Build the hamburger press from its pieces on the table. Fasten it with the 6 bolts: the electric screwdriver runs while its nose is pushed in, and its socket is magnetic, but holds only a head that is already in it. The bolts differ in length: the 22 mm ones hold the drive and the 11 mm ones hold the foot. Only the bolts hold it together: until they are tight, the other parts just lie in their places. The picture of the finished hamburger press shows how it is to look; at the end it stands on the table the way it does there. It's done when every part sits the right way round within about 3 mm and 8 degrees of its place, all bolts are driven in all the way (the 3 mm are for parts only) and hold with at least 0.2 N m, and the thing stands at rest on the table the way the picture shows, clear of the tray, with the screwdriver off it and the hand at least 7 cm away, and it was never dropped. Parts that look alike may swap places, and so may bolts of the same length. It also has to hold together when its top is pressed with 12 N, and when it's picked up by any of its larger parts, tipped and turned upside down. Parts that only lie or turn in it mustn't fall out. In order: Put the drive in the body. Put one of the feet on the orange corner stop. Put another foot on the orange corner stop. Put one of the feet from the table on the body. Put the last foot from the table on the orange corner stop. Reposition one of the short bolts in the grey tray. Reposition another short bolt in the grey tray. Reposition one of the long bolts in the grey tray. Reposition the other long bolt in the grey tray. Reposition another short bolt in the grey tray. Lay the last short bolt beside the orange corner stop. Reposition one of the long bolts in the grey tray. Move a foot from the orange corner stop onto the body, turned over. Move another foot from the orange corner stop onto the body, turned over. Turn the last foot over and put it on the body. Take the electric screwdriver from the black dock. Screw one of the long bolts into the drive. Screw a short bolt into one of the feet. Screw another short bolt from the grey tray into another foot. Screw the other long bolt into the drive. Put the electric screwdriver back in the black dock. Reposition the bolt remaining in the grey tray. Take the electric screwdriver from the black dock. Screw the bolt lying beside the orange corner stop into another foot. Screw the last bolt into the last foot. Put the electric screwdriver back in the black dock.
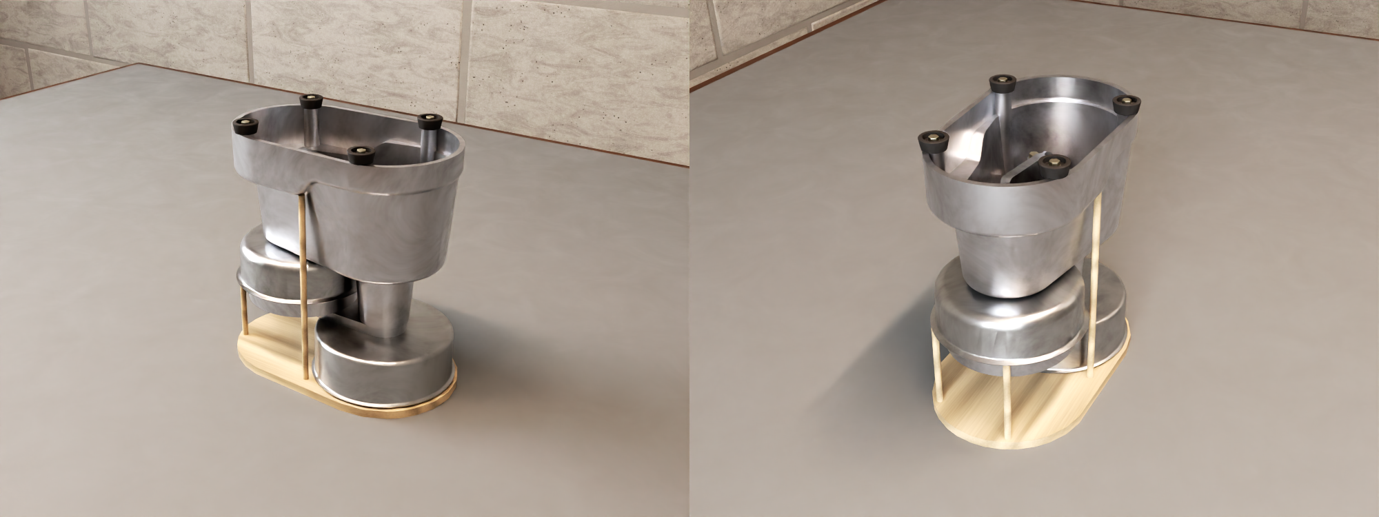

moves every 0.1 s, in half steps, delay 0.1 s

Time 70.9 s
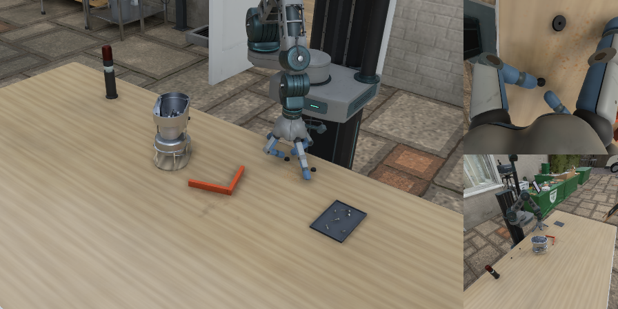C533 R550726590500600500408500461024t500479627i624500638m500521627r376500638e542597623

R500518500
R500518500
R500518502
R498516502r503500503
Rr504500504
Ri497500503r505500504
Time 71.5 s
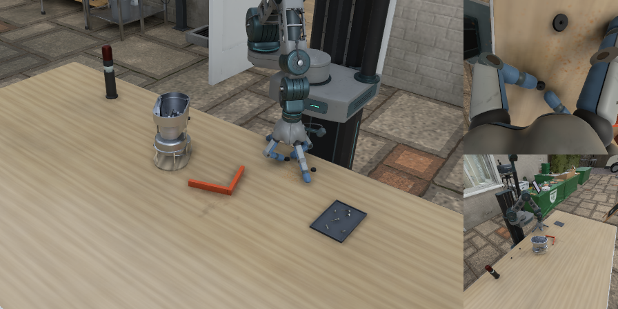C533 R550728590500600500408500461024t500479627i627500635m500521627r372500634e542599621

Ri496500504r505500505
hold
Ri495500504
Rr507500506
Rr508500508
Ri495500504
Ri496500503r509500508
R499516504i497500503r511500510
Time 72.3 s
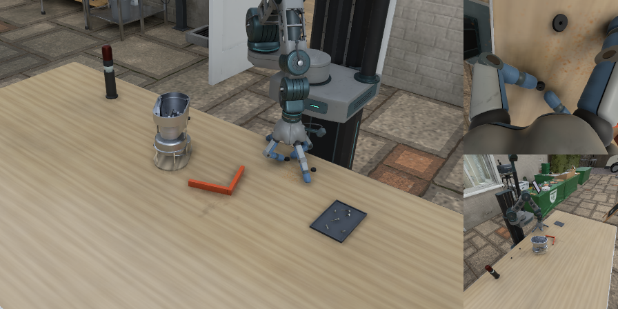C533 R550728590500600500408500461024t500479627i626500636m500521627r372500634e542599621

R499520504t500502500i495500505m500498500r510500509
R499520504t500505500i497500503m500495500r506500506
Ri496500504r505500505
Rt500505500i496500504m500495500r504500504
Rt500505500m500495500
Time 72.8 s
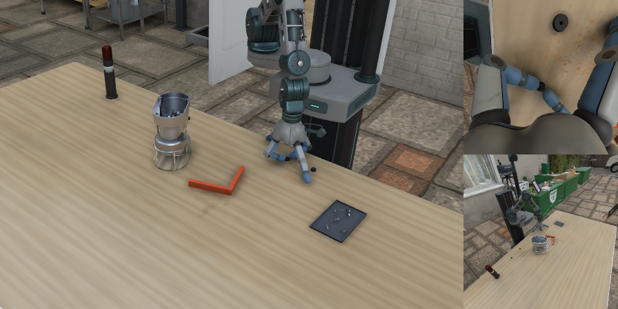C533 R550729590500600500408500461015t500483627i628500634m500517627r371500633e542599621

Rt500505500m500495500
Rt500501500m500499500
Rt500500499i494500506m500499498
Ri492500507
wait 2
R498512502i492500508
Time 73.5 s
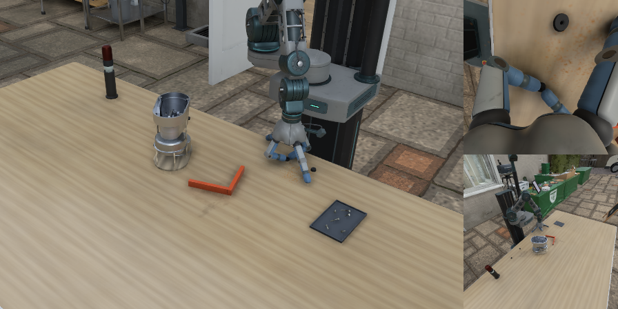C533 R550729590501600499408500461009t500486627i628500634m500514627r369500630e542599621

R497508505
R498502502i492500507
R498496502i493500506m500499500
R498488502i493500506r507500507
R498478500i494500506m500499500r506500506
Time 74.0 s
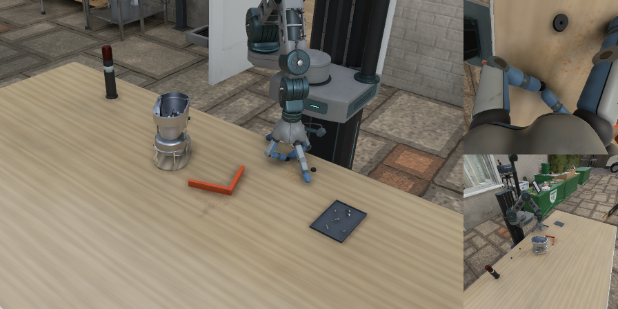C533 R550728590501600499408500461008t500487627i626500636m500514626r371500633e542598621

R500474500t500501500i495500505r506500506
R500510500500500500500i494500505r507500506
Ri494500505r507500506
R500512500i495500504m500499500r506500505
Ri493500505
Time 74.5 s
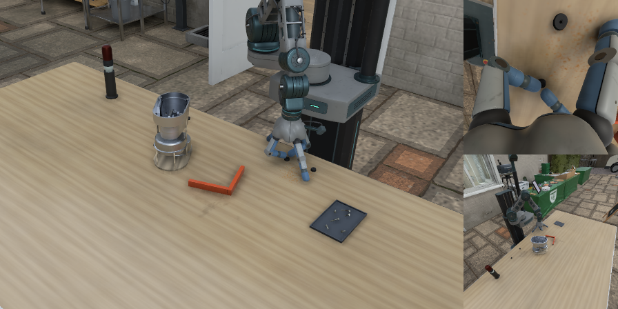C533 R550727590501600499408500461007t500487627i620500642m500513626r378500640e542597622

Ri495500504
Rt500501500
Ri494500505
Ri495500504
Ri496500503m500499500
Ri499500501r505500504
Rt500497501i499500500m500503501r503500503
Rt500493501i502500498m500508502r500500499
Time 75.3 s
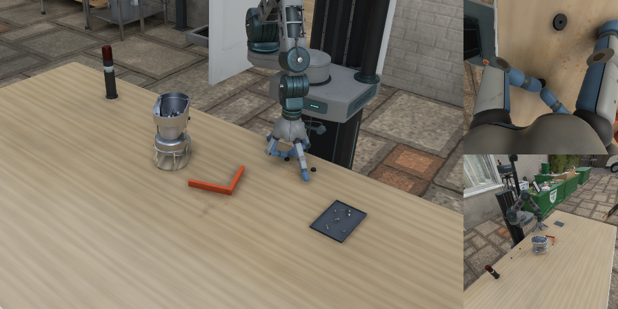C533 R550727590500600499408500461004t500488627i620500642m500511626r378500640e542597622

Rt500491501m500510502r498500498
Rt500493500i501500499m500507501
Ri501500499
Ri503500498
Ri503500497r500500499
Ri503500497
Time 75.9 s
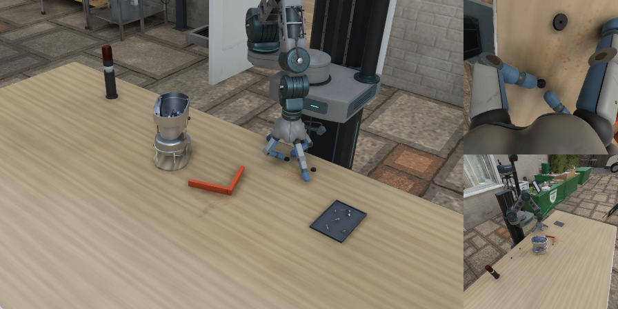C533 R550727590500600499408500461024t500479627i623500639m500521628r376500638e542597622

Rr499500499
Ri499500500r499500499
Ri499500501r498500498
Rr501500501
hold
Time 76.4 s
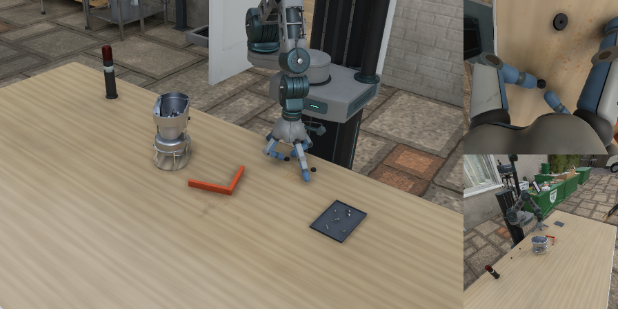C533 R550727590500600500408500461024t500478627i624500638m500521628r375500636e542598622

hold
hold
Rr502500502
hold
hold
Rr502500502
hold
hold
Rr502500502
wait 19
Rr502500501
hold
R500490500r502500502
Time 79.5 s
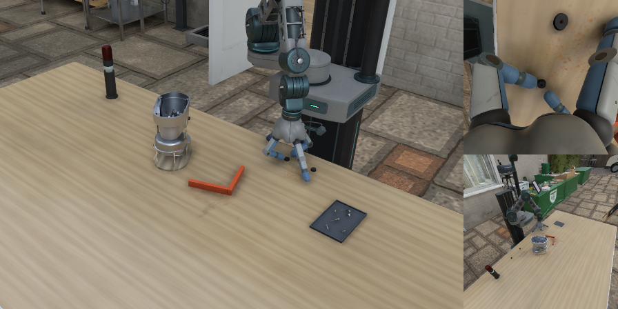C533 R550727590500600500408500461024t500478627i624500638m500521628r375500638e542598622

R500476498r502500501
R498478498r501500501
R500496498r499500500
R500506500502500500500
hold
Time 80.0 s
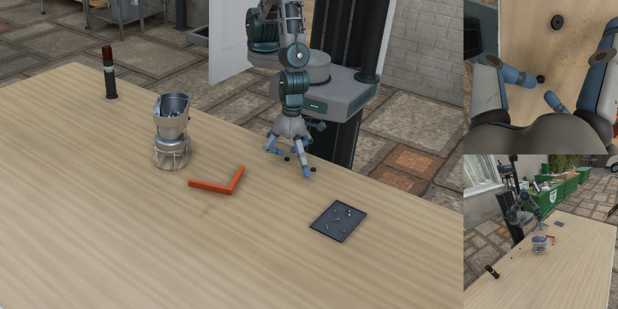C533 R549724590501600499408500461024t500478627i624500638m500521628r377500639e541595624

hold
hold
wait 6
R500504500
R502512500
R504520501
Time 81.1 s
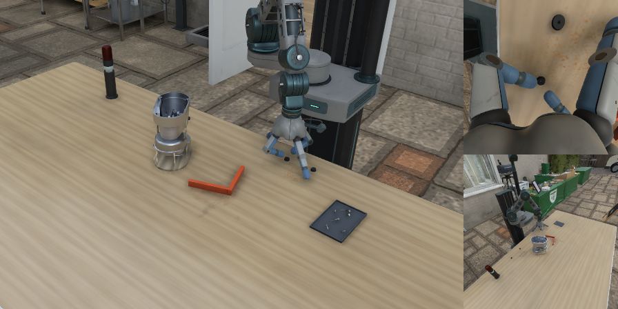C533 R549725590501600500408501461024t500478627i624500638m500521628r376500638e541596623

R502522502
R500520502
R498520502i501500499r501500501
R498520502
Ri499500501
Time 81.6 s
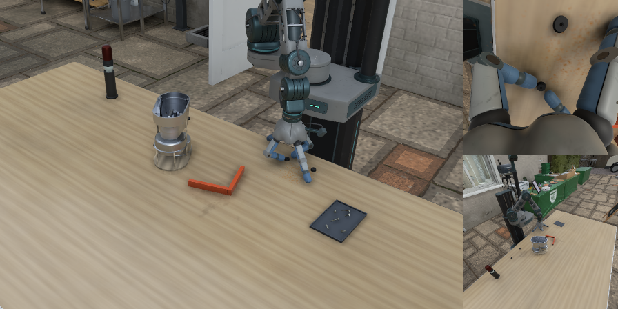C533 R550728590500600500408501461024t500478627i627500635m500521628r373500635e542598620

R499516504i497500503r504500504
Ri496500504r505500505
Ri494500506r506500506
R498514500i493500507r507500507
Ri492500508r508500508
Ri491500509r509500508
Ri488500511r510500509
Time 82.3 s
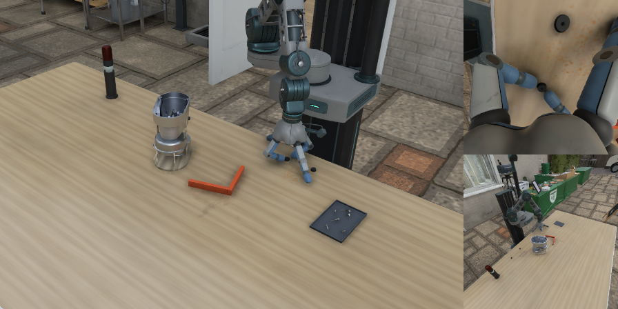C533 R550729590500600500408501461024t500478627i630500632m500521628r371500633e542599620

Ri488500511r511500510
Ri487500511r510500509
Rt500501500i488500511m500499500r512500511
Rt500505500i494500506m500495500r507500507
Ri495500505r506500506
Rt500505500i495500505m500495500r505500506
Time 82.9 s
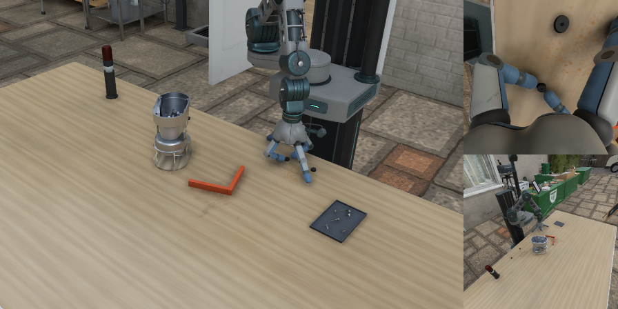C533 R550729590501600500408500461021t500480627i629500633m500520628r371500633e542599620

Rt500505500m500495500
Rt500505500m500495500
Rt500500499m500499499
Rt500500499i494500506m500498498r507500507
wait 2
Rt500501499
R498508500
R498502500
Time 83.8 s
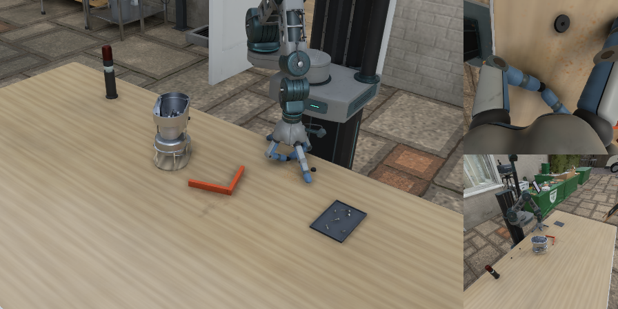C533 R550729590501600499408500462010t500485627i630500632m500514628r369500631e542599620

R498498500
R498494500i494500506r507500507
R498484500i494500506r507500507
R500474498t500501500i494500506m500499499r506500506
R500472500i494500506r506500506
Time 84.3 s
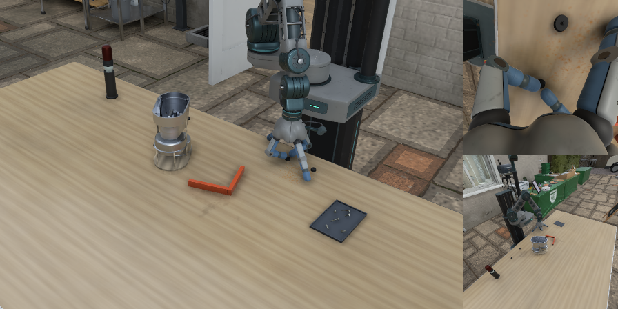C533 R550726590501600500408501461008t500486626i624500638m500513627r376500638e542597621

R500510502500500500500i493500506r507500506
Ri495500504
R500512498
Ri496500503r505500504
Ri494500504r506500504
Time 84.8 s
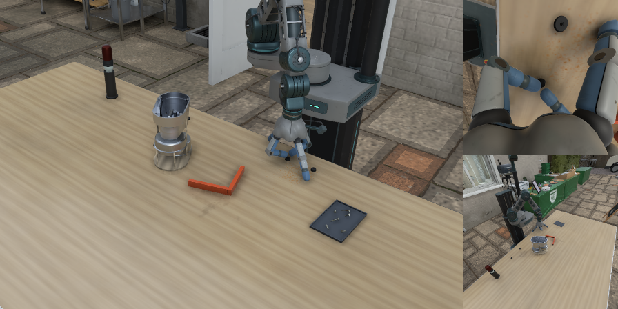C533 R550726590501600500408501461007t500487626i619500642m500512626r380500641e542597622

Ri494500505r506500505
Ri493500505r507500505
hold
Ri496500503r506500505
Ri494500504r507500505
Ri495500504r505500504
Rt500499500i496500503m500501500r502500502
Rt500495501i502500499m500506501r499500499
Rt500492501i505500496m500509501r497500497
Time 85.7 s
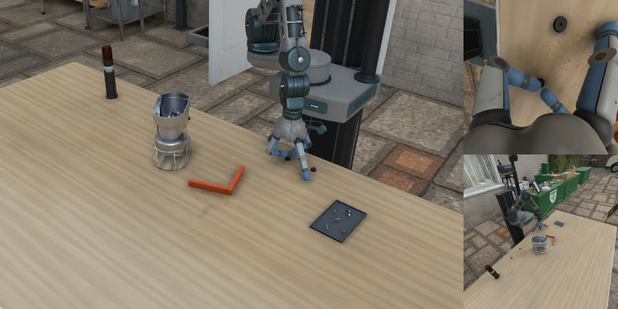C533 R550726590501600500408501461007t500487626i618500643m500512626r380500642e542597622

Rm500508501r499500499
Rr498500498
Ri503500498r498500498
Rr497500497
hold
Rr499500500
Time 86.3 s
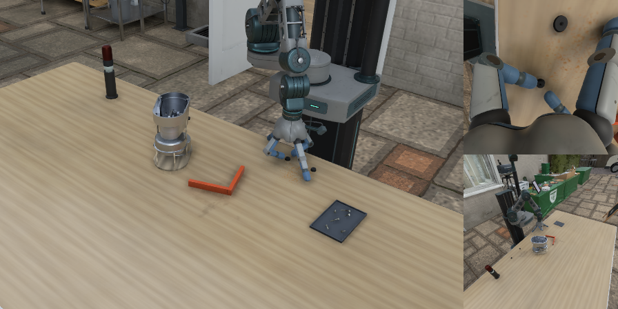C533 R550727590501600500408501461024t500479627i624500638m500522627r376500638e542597621

hold
Rr501500501
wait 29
R500494500
R500478500
R500474502
R500492502
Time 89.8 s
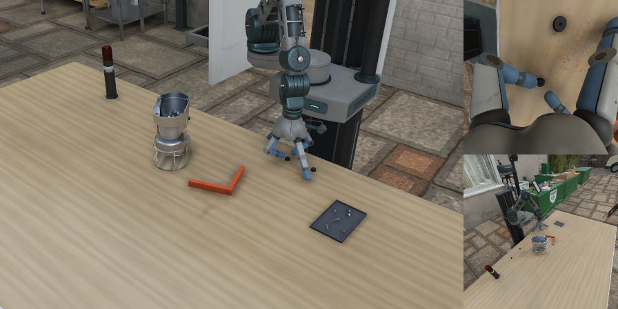C533 R550725590501600500408501461024t500479627i624500638m500522627r376500638e541596623

R500508502
hold
hold
R500500500
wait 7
R500506500
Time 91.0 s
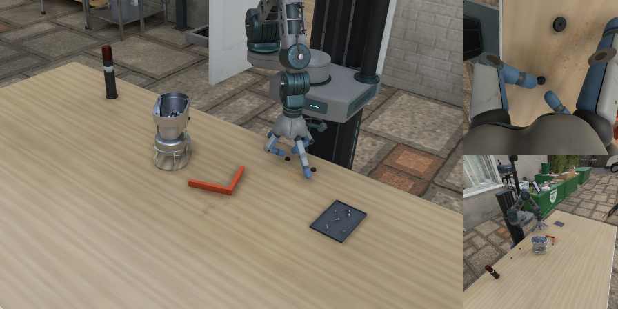C533 R550724590501600500408501461024t500479627i624500638m500522627r376500638e541595623

R502516500
R502520500
R500522500
R500520500
R500520500
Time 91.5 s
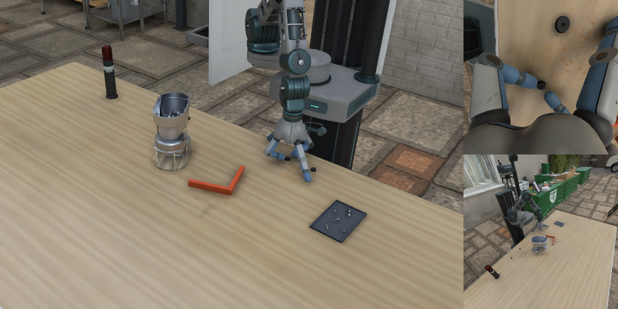C533 R550728590501600500408501461024t500479627i626500636m500522627r373500636e542598620

R500518498r504500504
Ri496500503
Ri495500504
Rr507500507
Ri493500506r508500508
